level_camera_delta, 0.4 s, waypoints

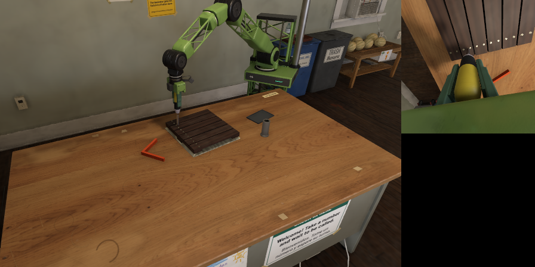R -128 694 1303, 0 100 1, 54 1 -84, 33. Base. Camera 876, 0 56 83, 100 1 0

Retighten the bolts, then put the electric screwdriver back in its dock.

R503511495500500500467 B500500500
